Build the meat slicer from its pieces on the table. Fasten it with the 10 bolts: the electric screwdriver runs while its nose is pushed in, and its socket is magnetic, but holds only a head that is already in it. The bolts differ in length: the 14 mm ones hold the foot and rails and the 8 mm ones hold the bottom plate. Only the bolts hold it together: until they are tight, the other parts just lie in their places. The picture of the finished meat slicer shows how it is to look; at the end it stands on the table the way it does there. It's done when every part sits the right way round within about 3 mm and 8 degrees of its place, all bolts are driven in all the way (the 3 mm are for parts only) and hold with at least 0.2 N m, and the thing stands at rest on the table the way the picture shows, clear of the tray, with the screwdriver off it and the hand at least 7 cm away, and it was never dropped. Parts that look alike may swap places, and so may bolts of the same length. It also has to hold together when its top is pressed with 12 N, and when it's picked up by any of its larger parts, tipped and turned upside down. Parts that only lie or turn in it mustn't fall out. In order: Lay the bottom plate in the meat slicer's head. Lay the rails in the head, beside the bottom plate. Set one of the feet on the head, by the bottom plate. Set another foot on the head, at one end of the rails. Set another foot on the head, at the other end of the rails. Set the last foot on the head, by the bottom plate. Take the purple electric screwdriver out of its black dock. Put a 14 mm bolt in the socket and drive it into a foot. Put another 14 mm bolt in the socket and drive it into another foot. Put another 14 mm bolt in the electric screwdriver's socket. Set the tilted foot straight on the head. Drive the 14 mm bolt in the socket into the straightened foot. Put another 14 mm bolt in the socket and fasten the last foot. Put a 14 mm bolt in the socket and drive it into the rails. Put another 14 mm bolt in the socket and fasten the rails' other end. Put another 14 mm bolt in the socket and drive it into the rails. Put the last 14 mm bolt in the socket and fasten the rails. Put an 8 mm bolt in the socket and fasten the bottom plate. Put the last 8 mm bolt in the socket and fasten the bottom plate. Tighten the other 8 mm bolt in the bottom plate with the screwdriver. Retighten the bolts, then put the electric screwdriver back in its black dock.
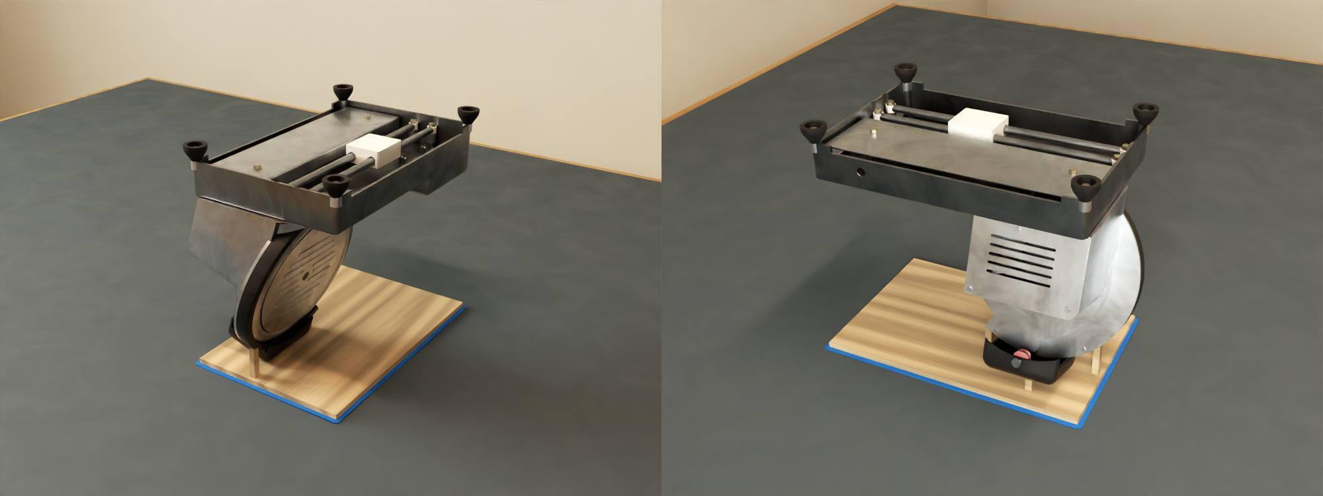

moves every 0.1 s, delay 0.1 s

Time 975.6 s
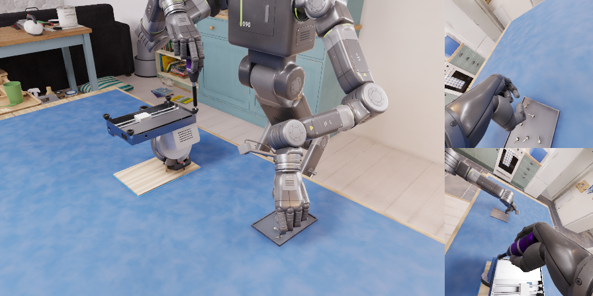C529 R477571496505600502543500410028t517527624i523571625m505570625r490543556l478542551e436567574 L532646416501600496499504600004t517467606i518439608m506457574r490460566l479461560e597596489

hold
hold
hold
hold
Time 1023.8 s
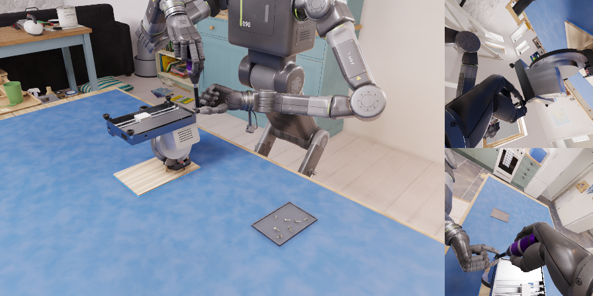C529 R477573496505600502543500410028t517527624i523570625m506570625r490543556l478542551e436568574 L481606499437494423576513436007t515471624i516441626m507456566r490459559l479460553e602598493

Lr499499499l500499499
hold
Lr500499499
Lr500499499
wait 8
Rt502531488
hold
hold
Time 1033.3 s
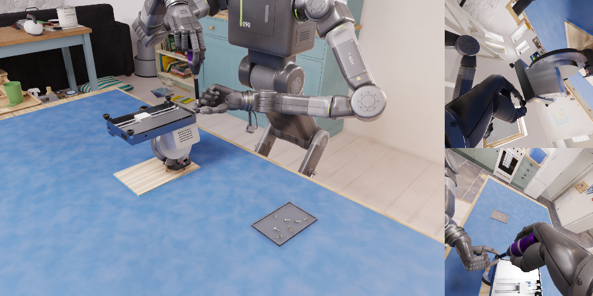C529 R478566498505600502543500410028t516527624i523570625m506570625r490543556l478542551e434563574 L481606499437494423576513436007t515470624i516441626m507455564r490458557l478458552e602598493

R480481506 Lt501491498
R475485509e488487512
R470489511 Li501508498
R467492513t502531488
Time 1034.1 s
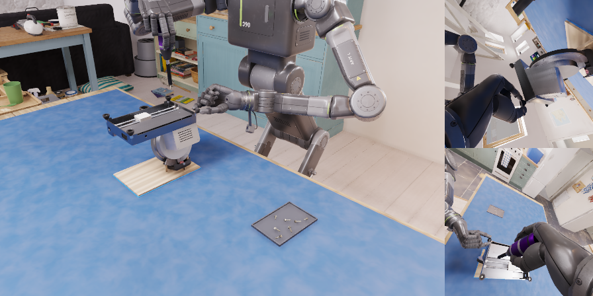C529 R456558505505600502543499410028t516527624i523570625m506570625r490543556l478542551e425555584 L481606499437494423576513436007t515470624i515440626m507455564r490458557l478458552e602598493

R490496505
Lt502491497
hold
R500498501
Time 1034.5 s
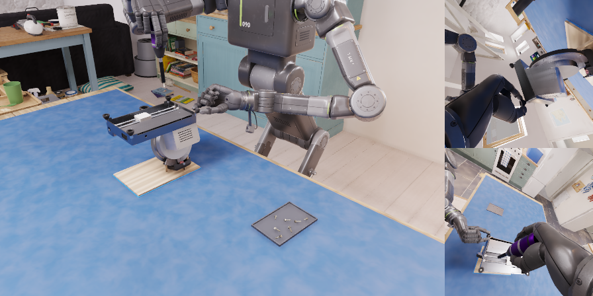C529 R452557506505600502543499410028t516527624i523570625m506570625r490543556l478542551e424555587 L480606499437494423576513436007t515470624i515440626m507455564r490458557l478458552e602598493

R500498501 Lt501492498
hold
hold
hold
hold
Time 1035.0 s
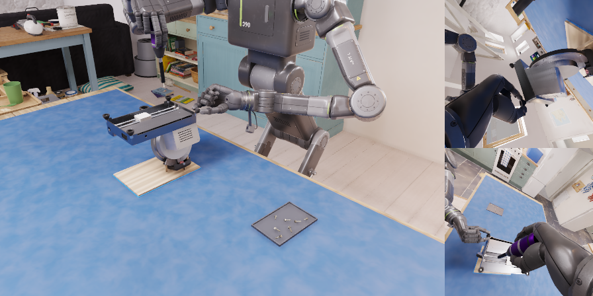C529 R452557506505600502543500410028t516527624i523570625m506570625r490543556l478542551e424555587 L481606499437494423576513436007t516470624i515440626m507455564r490458557l478458552e602598493

Rt503531488
hold
hold
Lt500492498
hold
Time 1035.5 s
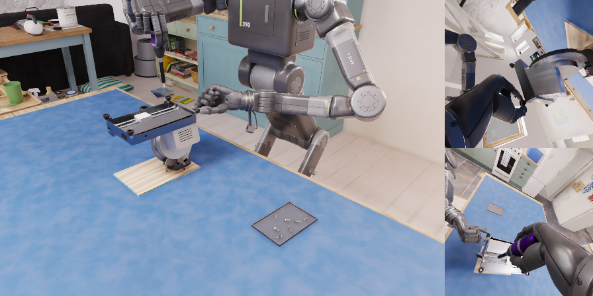C529 R452557506505600502543500410028t517527624i523570625m506570625r490543556l478542551e424555586 L481606499437494423576513436007t516470624i515440626m507455564r490458557l478458552e602598493

hold
hold
hold
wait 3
Li502509497
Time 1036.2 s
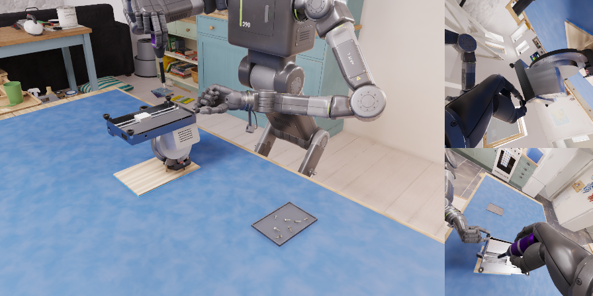C529 R452557506505600502543500410028t517527625i523570625m506570625r490543556l478542551e424555586 L480606499437494423576513436007t515470624i515440626m507455564r490458557l478458552e602598493

hold
Rt501531489
Li501509497
Lt501492498
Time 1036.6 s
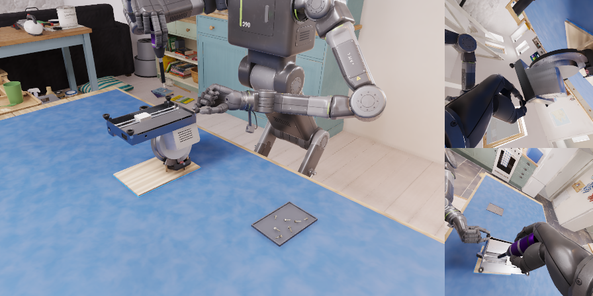C529 R452557506505600502543500410028t517527625i523570625m506570625r490543556l478542551e424555586 L480606499437494423576513436007t515470624i516440626m507455564r490458557l478458552e602598493

Rt502531488
hold
Rt502532488
hold
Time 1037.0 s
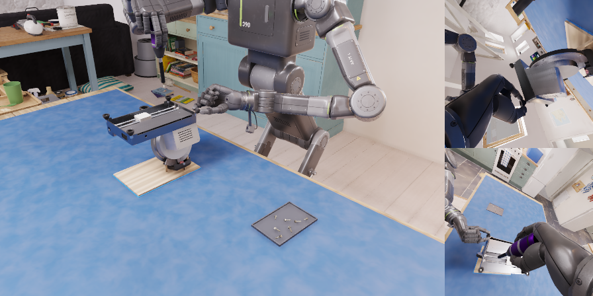C529 R452557506505600502543500410028t516527625i523570625m506570625r490543556l478542551e424555586 L480606499437494423576513436007t515470624i516441626m507455564r490458557l478458552e602598493

hold
hold
hold
hold
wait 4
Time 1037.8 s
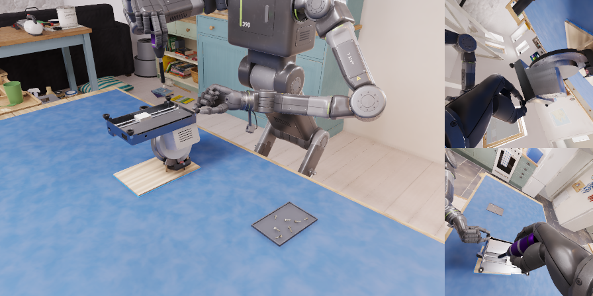C529 R452557506505600502543500410028t516527625i523570625m506570625r490543556l478542551e424555586 L480606499437494423576513436007t515470624i516441626m507455564r490458557l478458552e602598493

hold
hold
hold
hold
Rt503532488
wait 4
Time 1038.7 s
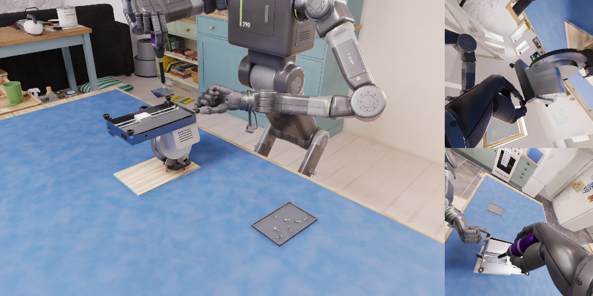C529 R452557506505600502543500410028t517527625i523570625m506569625r490543556l478542551e424555586 L480606499437494423576513436007t515470624i516441626m507455564r490458557l478458552e602598493

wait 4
Rt502532488
hold
hold
Lt502492498
hold
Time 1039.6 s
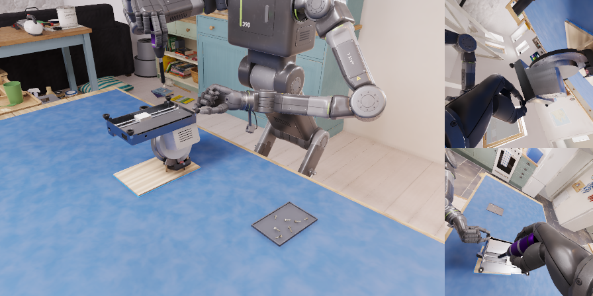C529 R452557506505600502543500410028t517527625i523570625m506569625r490543556l478542551e424555586 L480606499437494423576513436007t515470624i516441626m507455564r490458557l478458552e602598493

hold
Lt500491498i501508498
hold
hold
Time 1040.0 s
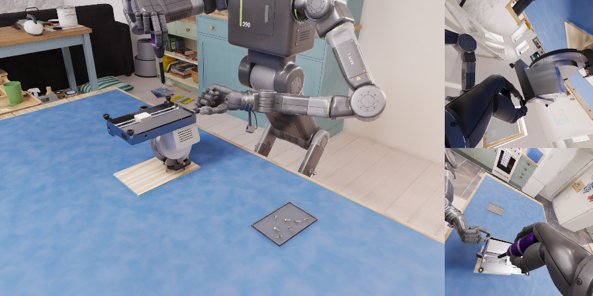C529 R452557506505600502543500410028t517527625i523570625m506569625r490543556l478542551e424555586 L481606499437494423576513436007t517470624i516441626m507455564r490458557l478458552e602598493

Li501509497
hold
hold
hold
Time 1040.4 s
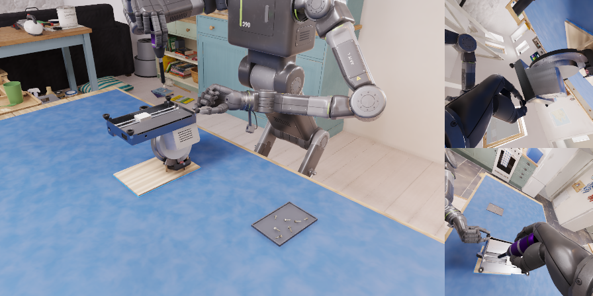C529 R452557506505600502543500410028t517527625i523570625m506569625r490543556l478542551e424555586 L481606499437494423576513436007t516470624i516441626m507455564r490458557l478458552e602598493

hold
hold
hold
hold
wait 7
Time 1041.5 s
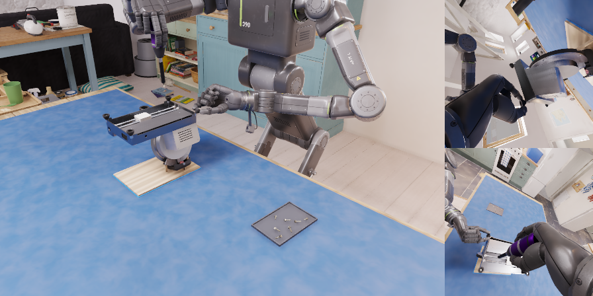C529 R452557506505600502543500410028t517527625i523570625m506569625r490543556l478542551e424555586 L480606499437494423576513436007t516470624i516441626m507455564r490458557l478458552e602598493

hold
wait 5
Lt500492498
hold
hold
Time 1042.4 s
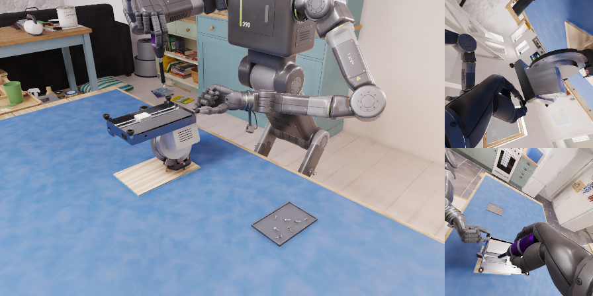C529 R452557506505600502543500410028t517527625i523570625m506569625r490543556l478542551e424555586 L480606499437494423576513436007t516470624i516441626m507455564r490458557l478458552e602598493

hold
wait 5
Rt501532488
hold
hold
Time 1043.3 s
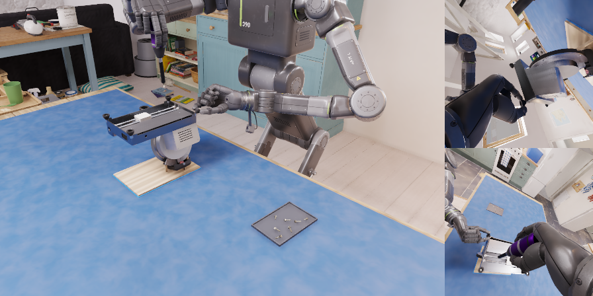C529 R452557506505600502543500410028t516527625i523570625m506569625r490543556l478542551e424555586 L480606499437494423576513436007t516470624i516441626m507455564r490458557l478458552e602598493

Rt502532488
hold
hold
hold
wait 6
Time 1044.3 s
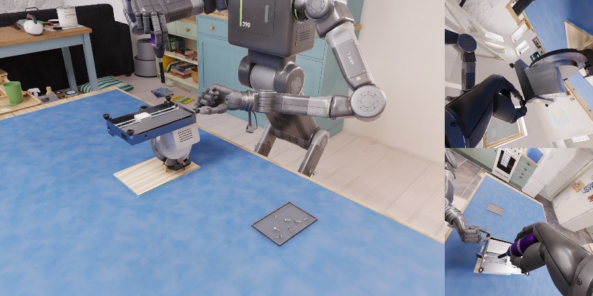C529 R452557506505600502543500410028t516527625i523570625m506570625r490543556l478542551e424555586 L480606499437494423576513436007t516470624i516441626m507455564r490458557l478458552e602598493

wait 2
Lt499491498
Rt503532488
Lt500491498
hold
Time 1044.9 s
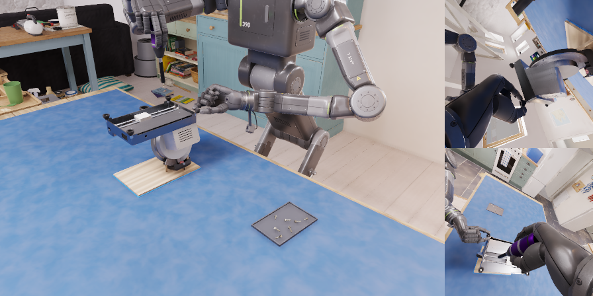C529 R452557506505600502543500410028t516527625i523570625m506569625r490543556l478542551e424555586 L480606499437494423576513436007t514470624i516441626m507455564r490458557l478458552e602598493

Rm500484493
Li501508498
hold
Rt502532488
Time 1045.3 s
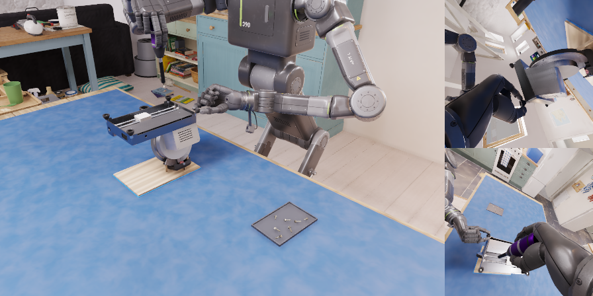C529 R452557506505600502543500410028t517527625i523570625m506569625r490543556l478542551e424555586 L480606499437494423576513436007t514470624i515440626m507455564r490458557l478458552e602598493

L501498501
L501497501t502491498
L501495501500500499500
L501494502501500498500
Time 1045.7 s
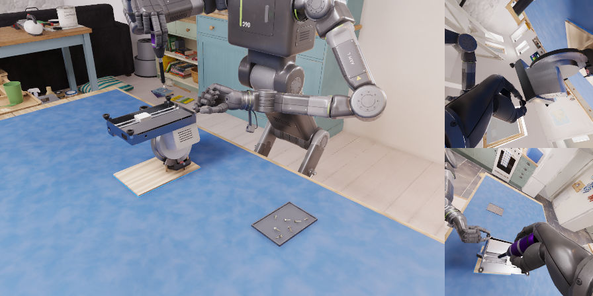C529 R452557506505600502543500410028t517527625i523570625m506569625r490543556l478542551e424555586 L481606499437494423576513436007t515470624i515440626m507455564r490458557l478458552e602598493

L500492501503500497500t501492498
L500492501505500494500
L499492500507500491500
L499493500509500488500
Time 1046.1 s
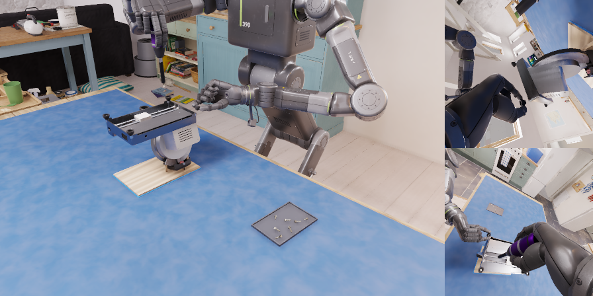C529 R452557506505600502543500410028t517527625i523570625m506569625r490543556l478542551e424555586 L481603499436502423577511437007t515470624i515440626m507455564r490458557l478458552e601597491

L498493499510500487500
L498493499511500486500
L498494499512500485500
L497494499512500485500
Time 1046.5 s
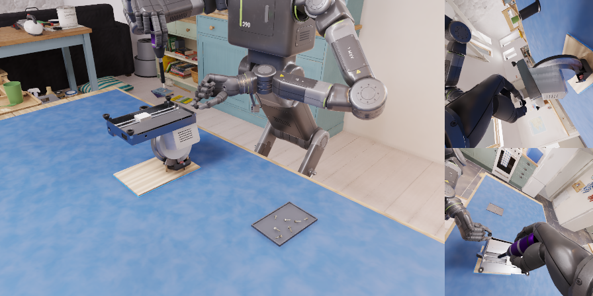C529 R452557506505600502543500410028t517527625i523570625m506569625r490543556l478542551e424555586 L480602498439524424579506438007t515470624i515440626m507455564r490458557l478458552e597591484

L497494500512500485500e479477478
L497493500512500485500
L498493499512500485500
L497494500512500485500
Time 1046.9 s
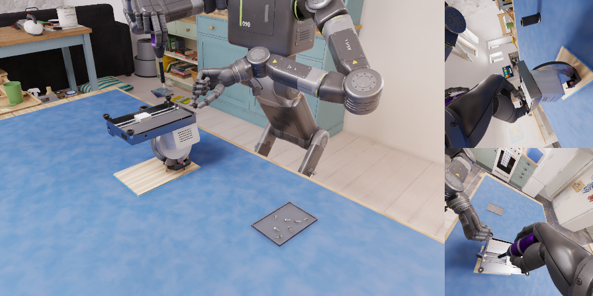C529 R452557506505600502543500410028t517527625i523570625m506569625r490543556l478542551e424555587 L479601498446548430579500439007t515470624i515440626m507455564r490458557l478458552e589583476

L497494499511500486500
L498495500510500488500
L499496500508500491500
L499497500506500494500
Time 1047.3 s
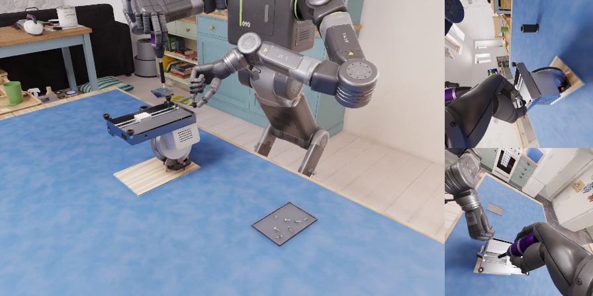C529 R452557506505600502543500410028t517527625i523570625m506569625r490543556l478542551e424555587 L478600498457566438579494439007t515470624i515440626m507455564r490458557l478458552e582575471

L500497500503500496500
hold
hold
hold
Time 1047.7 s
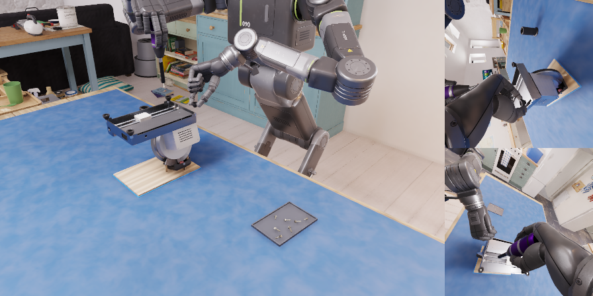C529 R452557506505600502543500410028t517527625i523570625m506569625r490543556l478542551e424555587 L478599497460570441578493438007t515470624i515440626m507455564r490458557l478458552e580573469

hold
Lt500492498
hold
hold
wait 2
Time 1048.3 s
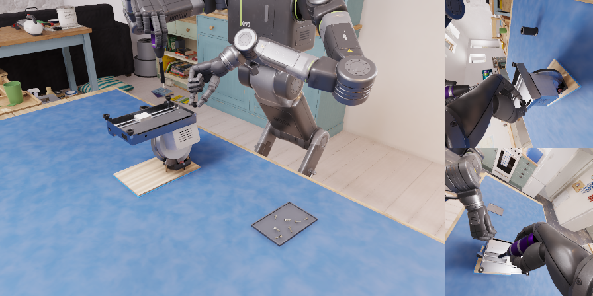C529 R452557506505600502543500410028t517527625i523570625m506569625r490543556l478542551e424555587 L478599497460570441578493438007t515470624i515440626m507455564r490458557l478458552e580573469

hold
hold
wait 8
Lt501492498
hold
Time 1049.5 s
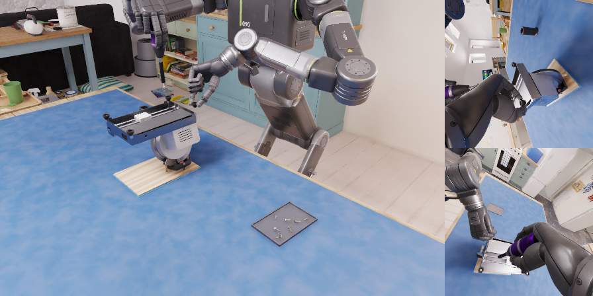C529 R452557506505600502543500410028t517527625i523570625m506569625r490543556l478542551e424555587 L478599497460570441578493438007t515470624i515440626m507455564r490458557l478458552e580573469

hold
hold
hold
hold
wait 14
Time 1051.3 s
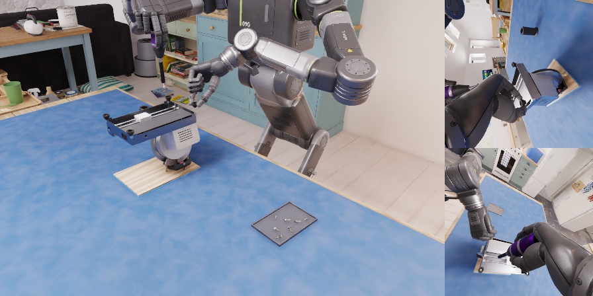C529 R452557506505600502543500410028t517527625i523570625m506569625r490543556l478542551e424555587 L478599497460570441578493438007t515470624i515440626m507455564r490458557l478458552e580573469

hold
hold
hold
hold
Rm500485494
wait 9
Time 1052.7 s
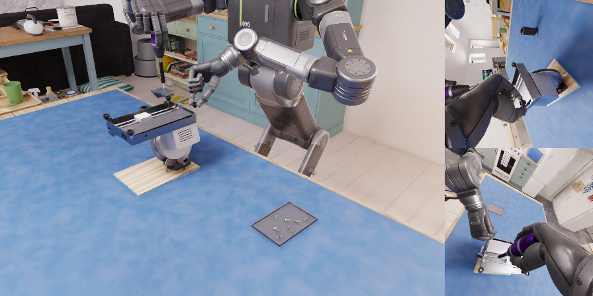C529 R452557506505600502543500410028t517527625i523570625m506569625r490543556l478542551e424555587 L478599497460570441578493438007t515470624i515440626m507455564r490458557l478458552e580573469

hold
hold
hold
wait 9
Rt501532488
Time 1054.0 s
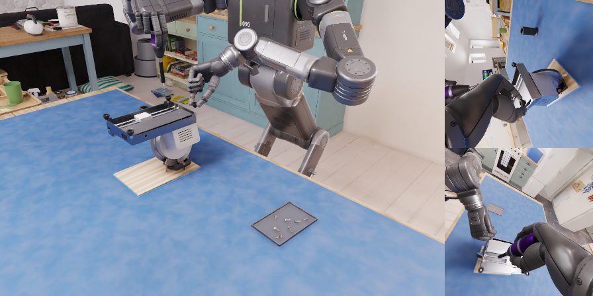C529 R452557506505600502543500410028t517527625i523570625m506569625r490543556l478542551e424555587 L478599497460570441578493438007t515470624i515440626m507455564r490458557l478458552e580573469

hold
hold
Rt502532488 Li502509497
hold
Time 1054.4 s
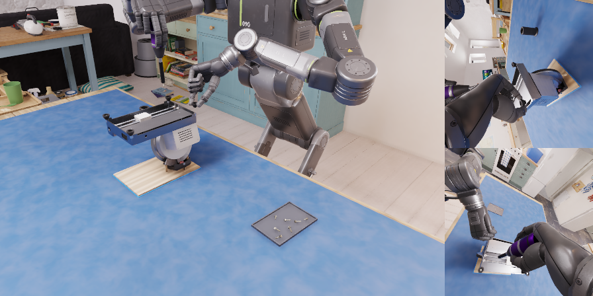C529 R452557506505600502543500410028t516527625i523570625m506570625r490543556l478542551e424555587 L478599497460570441578493438007t515470624i515440626m507455564r490458557l478458552e580573469

hold
hold
hold
hold
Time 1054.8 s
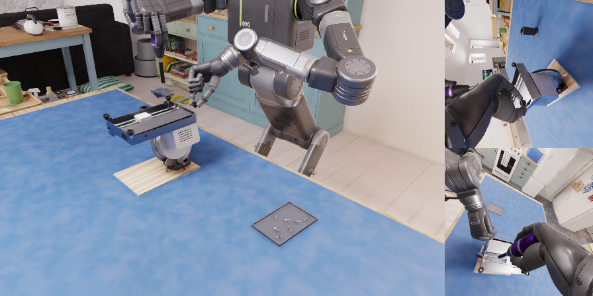C529 R452557506505600502543500410028t516527625i523570625m506570625r490543556l478542551e424555587 L478599497460570441578493438007t515470624i516440626m507455564r490458557l478458552e580573469

hold
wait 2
Rt503532488
Lt502492498
L500501501500500501500
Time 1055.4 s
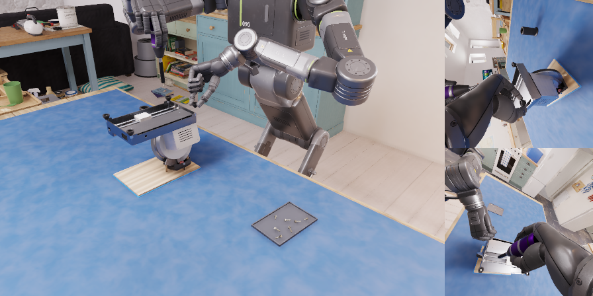C529 R452557506505600502543500410028t516527625i523570625m506570625r490543556l478542551e424555587 L478599497460570441578493438007t515470624i516440626m507455564r490458557l478458552e580573469

L500503501501500501500
L500506500501500501500
L500507500501500502500
L500507501
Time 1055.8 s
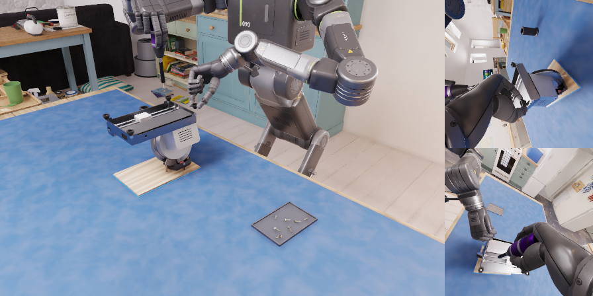C529 R452557506505600502543500410028t517527625i523570625m506569625r490543556l478542551e424555587 L478601497459570442578494438007t516470624i516440626m507455564r490458557l478458552e580574470

L500506501t500491498
L500504501
L500503501
L501502502i500508498
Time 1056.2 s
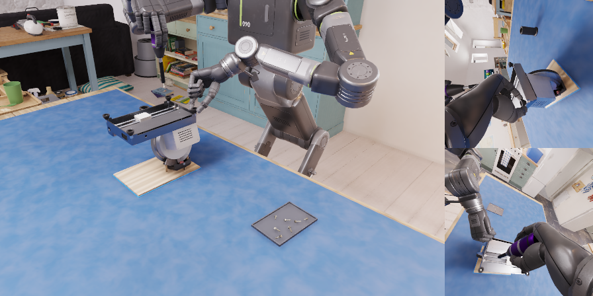C529 R452557506505600502543500410028t517527625i523570625m506569625r490543556l478542551e424555587 L478603497458570442578496438007t516470625i516440626m507455564r490458557l478458552e582575471

L501501502
hold
L500500501
hold
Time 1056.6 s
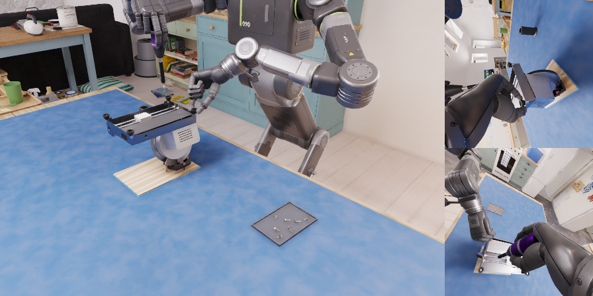C529 R452557506505600502543500410028t517527625i523570625m506569625r490543556l478542551e424555587 L478604497458570442578496438007t515470624i515440626m507455564r490458557l478458552e582576471

L500500501
hold
hold
hold
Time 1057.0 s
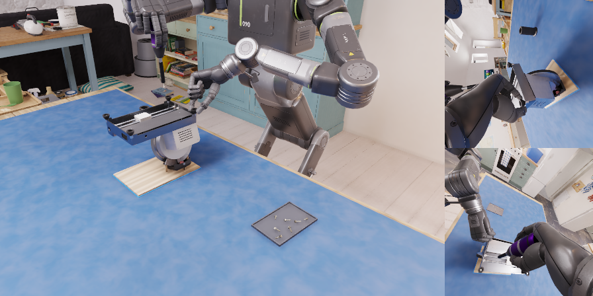C529 R452557506505600502543500410028t517527625i523570625m506569625r490543556l478542551e424555587 L478604497458570442578496438007t515470624i515440626m507455564r490458557l478458552e582576471

Lt502491497
hold
Lt502492498
hold
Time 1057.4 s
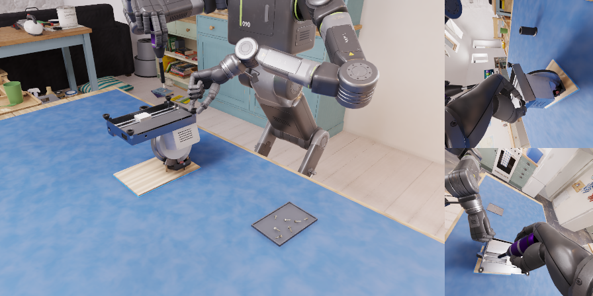C529 R452557506505600502543500410028t517527625i523570625m506569625r490543556l478542551e424555587 L478604497458570442578496438007t515469624i515440626m507455564r490458557l478458552e582576471

hold
hold
hold
hold
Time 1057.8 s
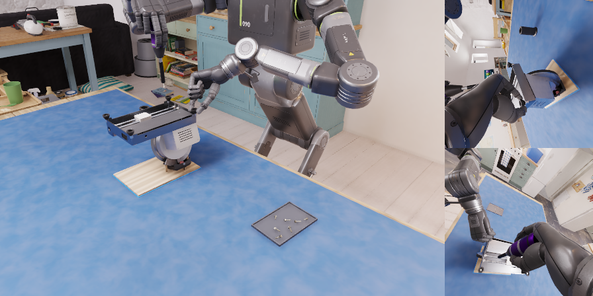C529 R452557506505600502543500410028t517527625i523570625m506569625r490543556l478542551e424555587 L478604497458570442578496438007t515470624i515440626m507455564r490458557l478458552e582576471

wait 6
Lt501494498i501506498
Lt500498500i500502500
Lt500501500i500499500
Lt500501500i500499500
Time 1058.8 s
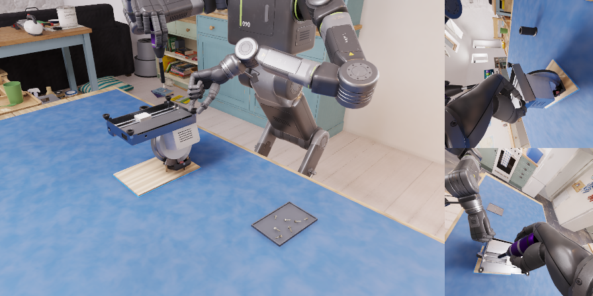C529 R452557506505600502543500410028t517527625i523570625m506569625r490543556l478542551e424555587 L478604497458570442578496438008t515470624i515440626m507455564r490458557l478458552e582576471

Lt501502500i500498500
Lt501502500i500497500
Lt500506500i499492499m500500502r500501502l500501501
Lt499510500i499488499m500499504
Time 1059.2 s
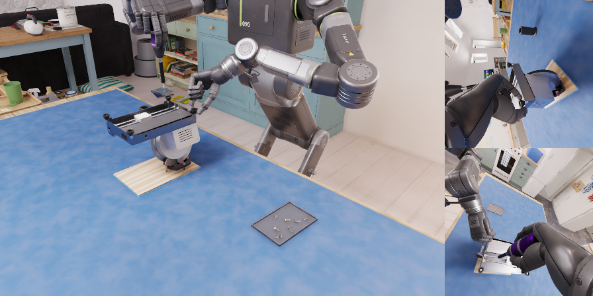C529 R452557506505600502543500410028t517527625i523570625m506569625r490543556l478542551e424555587 L478605497458570442578496438012t516473624i515437626m507455564r490458557l478458552e582576471

Lt500508500m500501506r500502506l500502505
Lt500503500i500495500m500500504r500501505l500500504
Lm500501505l500501503
Lm500501505r500500502l500500502
